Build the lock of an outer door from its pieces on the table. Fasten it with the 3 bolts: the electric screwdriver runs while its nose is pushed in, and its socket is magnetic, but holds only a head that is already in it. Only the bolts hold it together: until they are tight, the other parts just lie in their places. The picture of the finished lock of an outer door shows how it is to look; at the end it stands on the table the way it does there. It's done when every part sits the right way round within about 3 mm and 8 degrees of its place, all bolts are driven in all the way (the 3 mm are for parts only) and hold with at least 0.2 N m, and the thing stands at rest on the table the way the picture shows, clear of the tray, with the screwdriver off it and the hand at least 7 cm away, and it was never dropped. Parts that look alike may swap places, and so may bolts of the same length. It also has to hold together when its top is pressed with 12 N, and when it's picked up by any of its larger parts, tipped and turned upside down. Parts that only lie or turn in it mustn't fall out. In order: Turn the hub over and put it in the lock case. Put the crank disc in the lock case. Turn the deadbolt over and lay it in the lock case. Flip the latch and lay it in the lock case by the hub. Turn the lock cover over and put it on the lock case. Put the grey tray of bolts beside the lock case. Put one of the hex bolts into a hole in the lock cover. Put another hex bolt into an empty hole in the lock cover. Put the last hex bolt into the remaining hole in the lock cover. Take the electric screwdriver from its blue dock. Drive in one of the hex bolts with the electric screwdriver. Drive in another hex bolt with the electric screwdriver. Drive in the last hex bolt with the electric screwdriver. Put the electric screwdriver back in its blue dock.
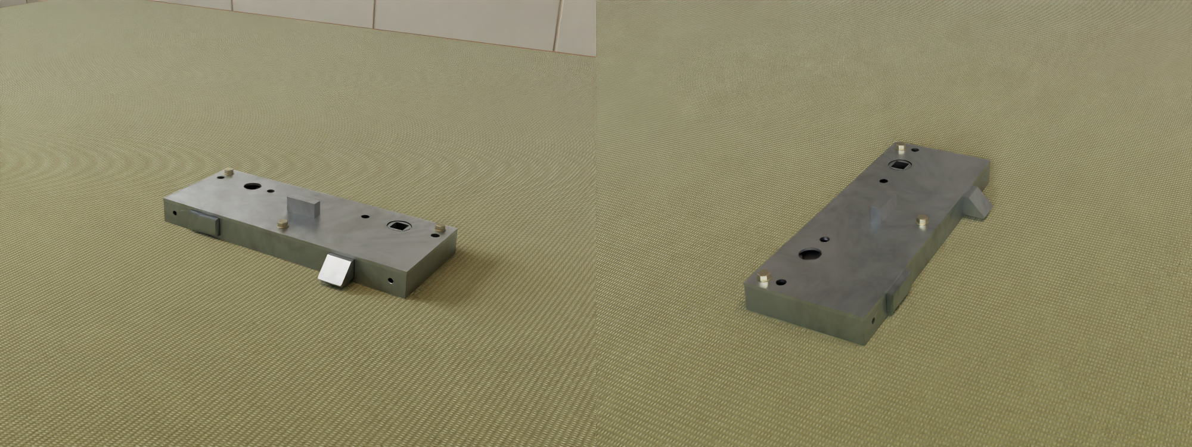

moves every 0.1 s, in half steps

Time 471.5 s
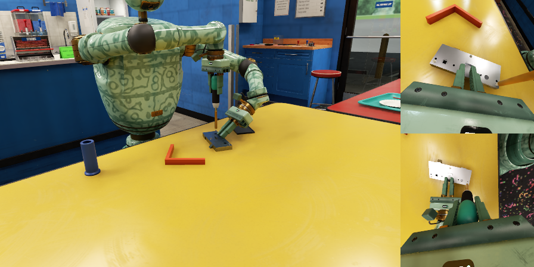C519 R515555522500600500434500575034e457501480 L518593503429561466457501590012e558540592

hold
hold
hold
hold
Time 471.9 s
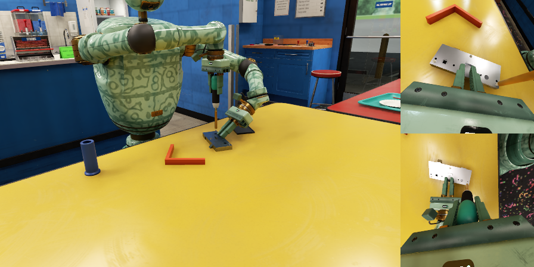C519 R515555522500600500434500575034e457501480 L518593503429561466457501590012e558540592

hold
hold
hold
hold
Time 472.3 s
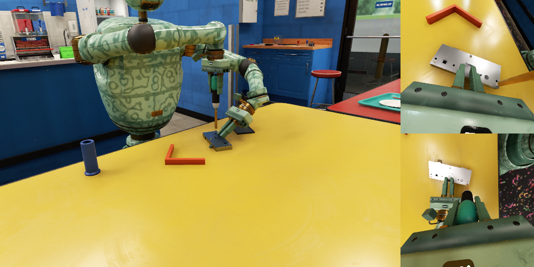C519 R515555522500600500434500575034e457501480 L518593503429561466457501590012e558540592

hold
hold
hold
hold
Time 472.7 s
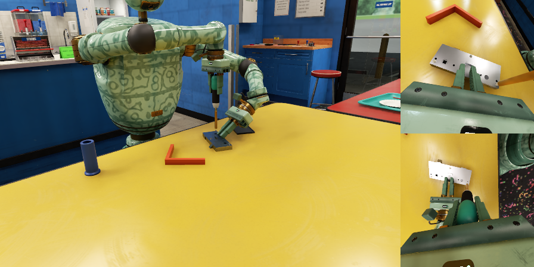C519 R515555522500600500434500575034e457501480 L518593503429561466457501590012e558540592

hold
hold
hold
hold
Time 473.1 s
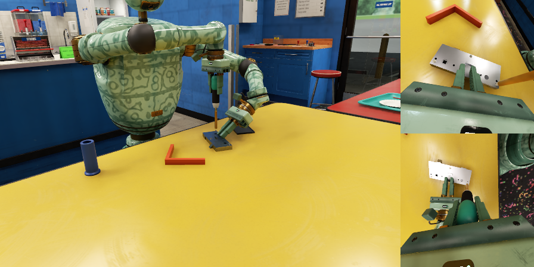C519 R515555522500600500434500575034e457501480 L518593503429561466457501590012e558540592

hold
hold
hold
hold
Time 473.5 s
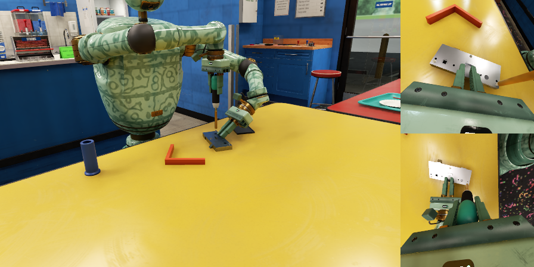C519 R515555522500600500434500575034e457501480 L518593503429561466457501590012e558540592

hold
hold
hold
hold
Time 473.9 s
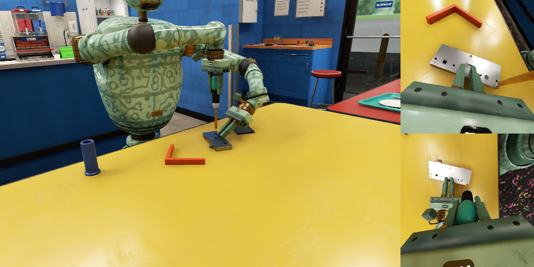C519 R515555522500600500434500575034e457501480 L518593503429561466457501590012e558540592

hold
hold
hold
hold
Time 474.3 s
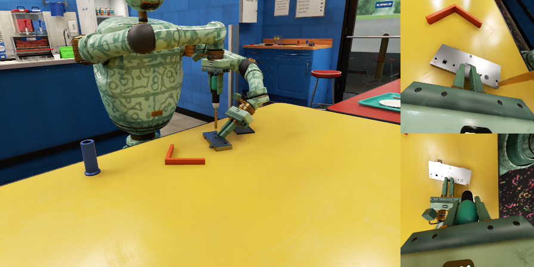C519 R515555522500600500434500575034e457501480 L518593503429561466457501590012e558540592

hold
hold
hold
hold
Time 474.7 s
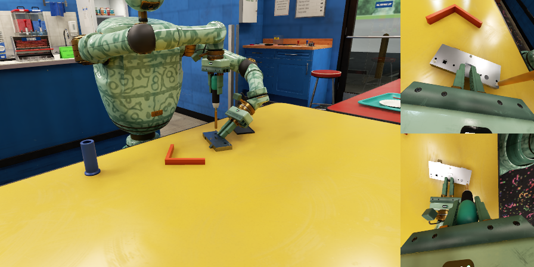C519 R515555522500600500434500575034e457501480 L518593503429561466457501590012e558540592

hold
hold
hold
hold
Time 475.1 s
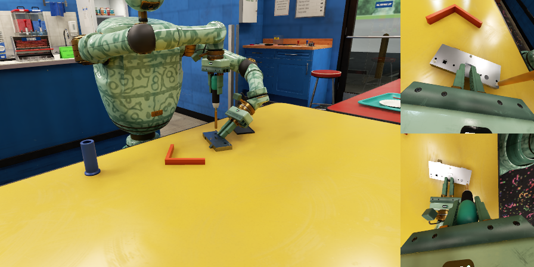C519 R515555522500600500434500575034e457501480 L518593503429561466457501590012e558540592

hold
hold
hold
hold
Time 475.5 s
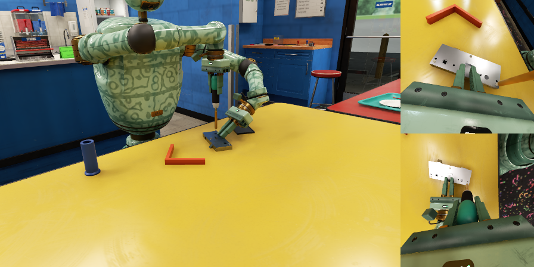C519 R515555522500600500434500575034e457501480 L518593503429561466457501590012e558540592

hold
hold
hold
hold
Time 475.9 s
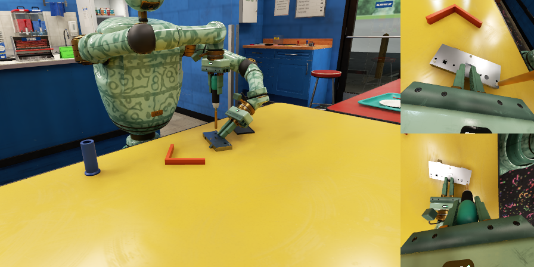C519 R515555522500600500434500575034e457501480 L518593503429561466457501590012e558540592

hold
hold
hold
R498502502
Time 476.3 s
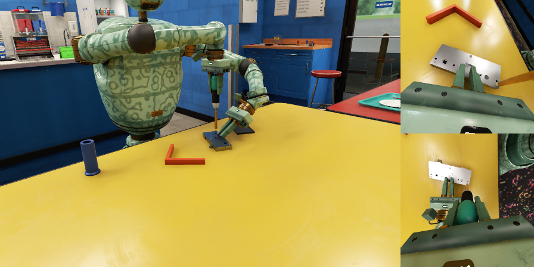C519 R515555522500600500434500575034e457501480 L518593503429561466457501590012e558540592

R498506502
R498508502500500502500
R500508500
R500508500
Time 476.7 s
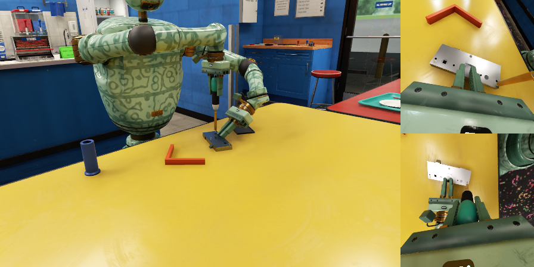C519 R515557523499600500434499575034e457502481 L518593503429561466457501590012e558540592

R498510500
hold
hold
R498506500
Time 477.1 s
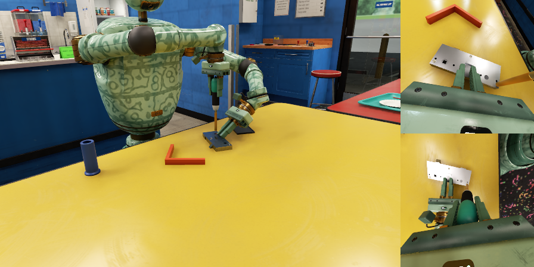C519 R515558523499600500434499575034e457502480 L518593503429561466457501590012e558540592

hold
R498506500
R500506500
R500508500
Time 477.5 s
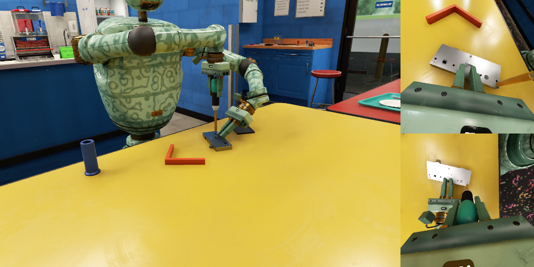C519 R514558523499600500434499575034e457503481 L518593503429561466457501590012e558540592

hold
hold
hold
R498508500
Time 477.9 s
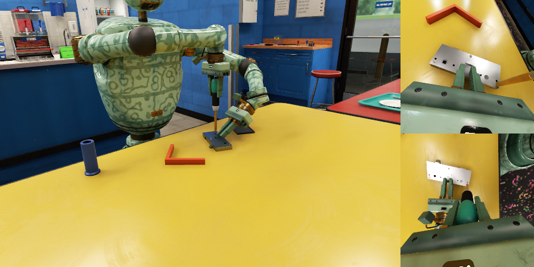C519 R514558523499600500434499575034e457503481 L518593503429561466457501590012e558540592

hold
hold
hold
R500508500
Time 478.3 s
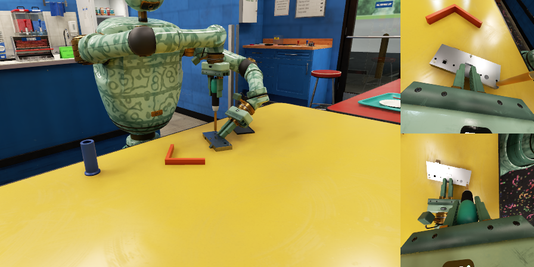C519 R514558523499600500434499575034e457503480 L518593503429561466457501590012e558540592

hold
hold
hold
L500504500
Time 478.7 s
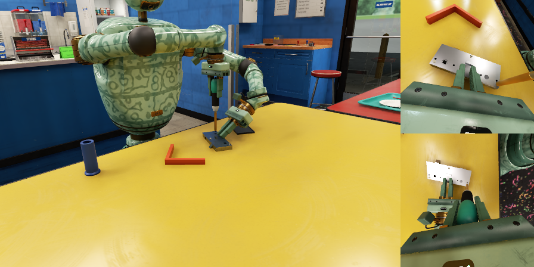C519 R514558523499600500434499575034e457503481 L518593503429561466457501590012e558540592

hold
hold
hold
R500510500
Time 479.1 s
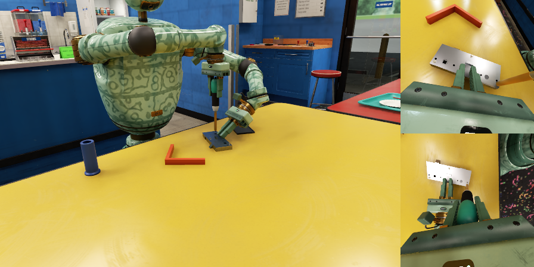C519 R514558523499600500434499575034e457503481 L518593503429561466457501590012e558540592

hold
R500508500
hold
hold
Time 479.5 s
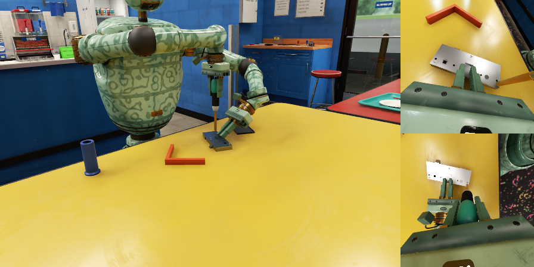C519 R514558523499600500434499575034e457503481 L518593503429561466457501590012e558540592

hold
hold
hold
hold
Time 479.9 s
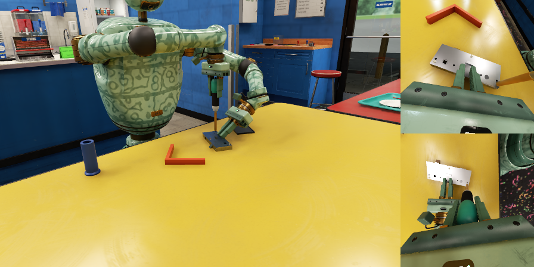C519 R514558523499600500434499575034e457503481 L518593503429561466457501590012e558540592

hold
hold
hold
hold
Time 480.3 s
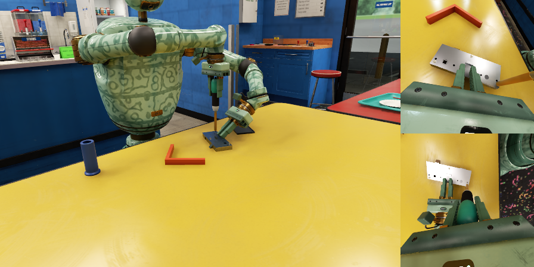C519 R514558523499600500434499575034e457503481 L518593503429561466457501590012e558540592

hold
hold
hold
Re498474502
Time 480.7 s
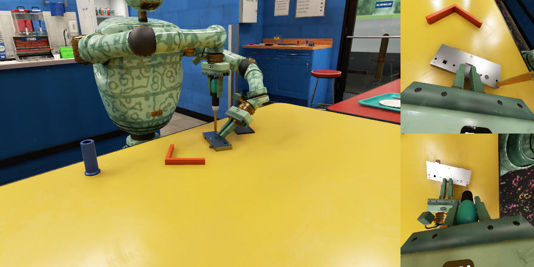C519 R514558523499600500434499575034e457503481 L518593503429561466457501590012e558540592

hold
hold
R500510500
hold
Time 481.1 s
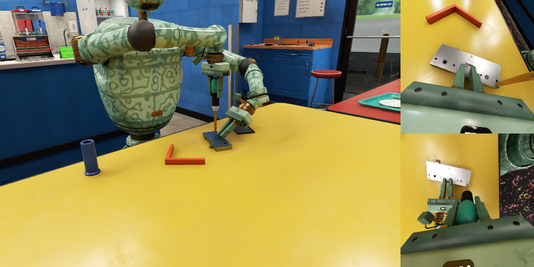C519 R514558523499600500434499575034e457499481 L518593503429561466457501590012e558540592

R500508498
hold
hold
hold
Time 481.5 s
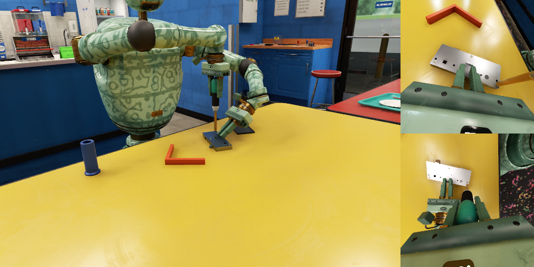C519 R514558523499600500434499575034e457499481 L518593503429561466457501590012e558540592

hold
hold
L500506502
hold
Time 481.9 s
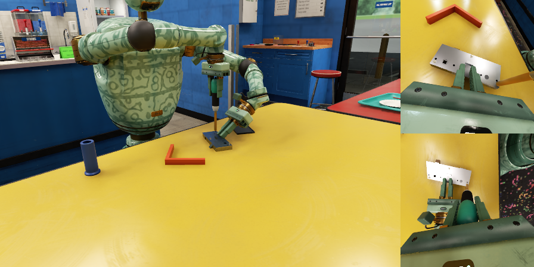C519 R514558523499600500434499575034e457499481 L518593503429561466457501590012e558540592

hold
R500510500
L500504500
hold
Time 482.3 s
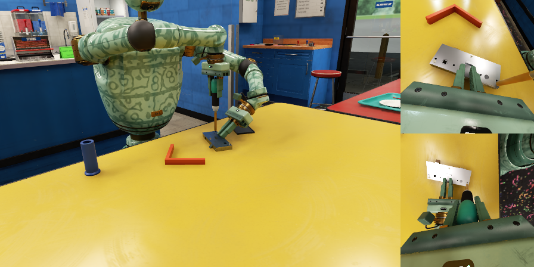C519 R514558523499600500434499575034e457499481 L518593503429561466457501590012e558540592

hold
hold
hold
hold
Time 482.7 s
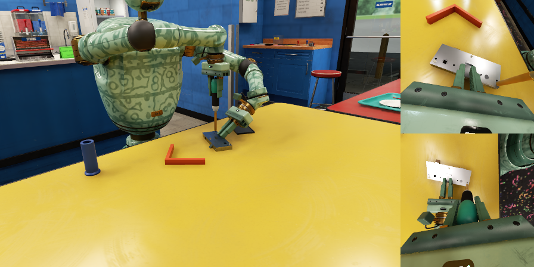C519 R514558523499600500434499575034e457499481 L518593503429561466457501590012e558540592

Re498498498
hold
hold
R500508498
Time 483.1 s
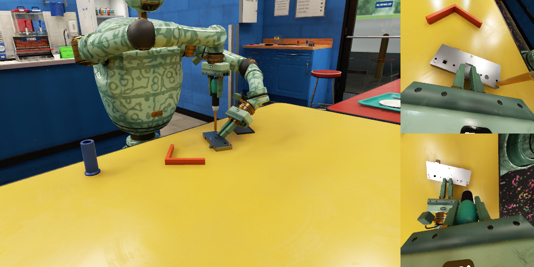C519 R514558523499600500434499575034e457498481 L518593503429561466457501590012e558541592

hold
hold
hold
hold
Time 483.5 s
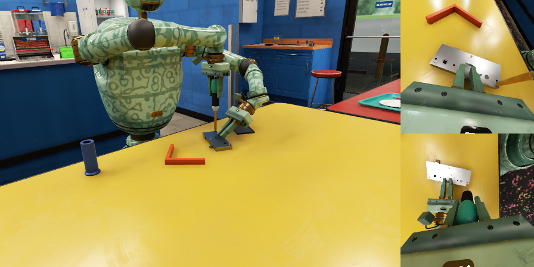C519 R514558523499600500434499575034e457498481 L518593503429561466457501590012e558541592

hold
L500506502
hold
hold
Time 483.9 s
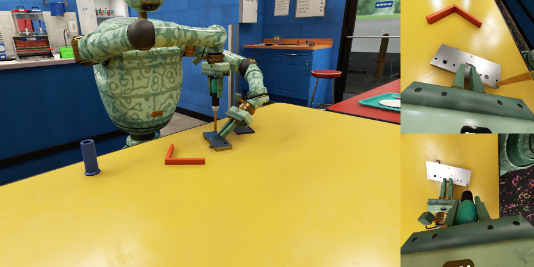C519 R514558523499600501434499575034e457498481 L518593503429561466457501590012e558541593

hold
hold
hold
hold
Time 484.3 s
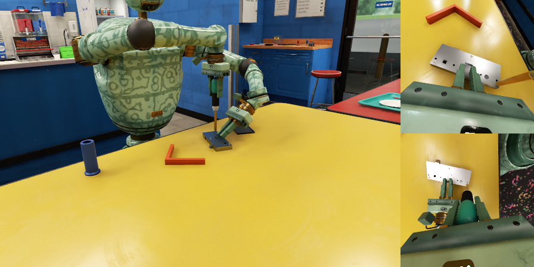C519 R514558523499600501434499575034e457498481 L518593503429561466457501590012e558541593

hold
hold
hold
L498504500
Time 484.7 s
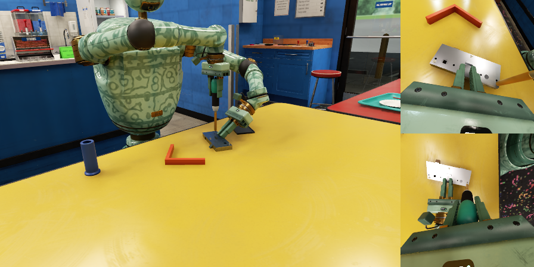C519 R514558523499600500434499575034e457498481 L518593503429561466457501590012e558541593

hold
hold
hold
hold
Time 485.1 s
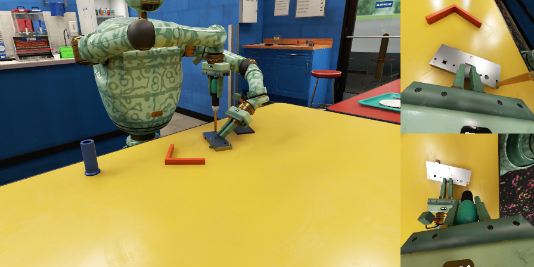C519 R514558523499600501434499575034e457498481 L518593503429561466457501590012e558541593

L500506500
R500508500
hold
hold
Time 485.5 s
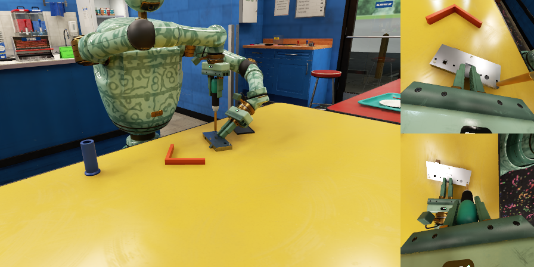C519 R514558523499600500434499575034e457498481 L518593503429561466457501590012e558541592

hold
L500504502
hold
hold
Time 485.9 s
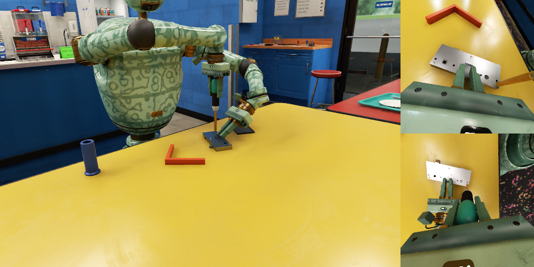C519 R514558523499600501434499575034e457498481 L518593503429561466457501590012e558541593

hold
hold
hold
L500506500
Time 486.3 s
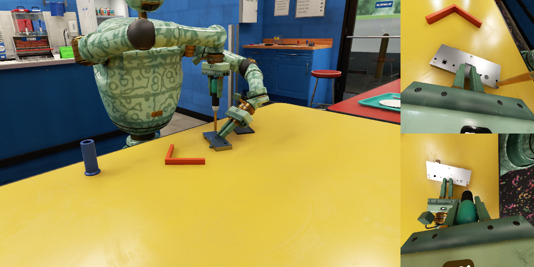C519 R514558523499600500434499575034e457498481 L518593503429561466457501590012e558541593

hold
hold
hold
L500504502
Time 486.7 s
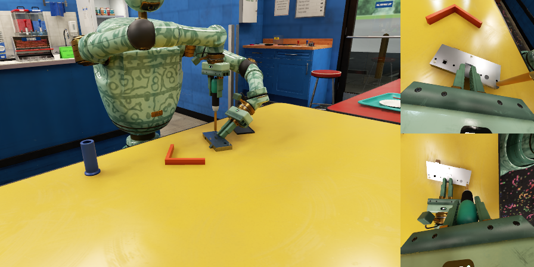C519 R514558523499600500434499575034e457498481 L518593503429561466457501590012e558541592

hold
hold
Re498494500
hold
